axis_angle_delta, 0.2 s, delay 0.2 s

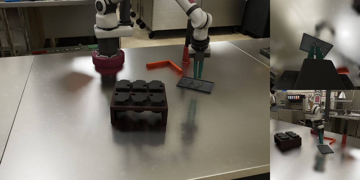R 368 328 67, -15 15 -98, -36 -93 -9, 7. Camera 1201 -133 531, -84 19 -51, 22 98 1

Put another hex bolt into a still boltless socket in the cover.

position: 2.6 -8.6 3.2; rotation: 0.50 0.74 -0.45 25.8; gripper: 0.7
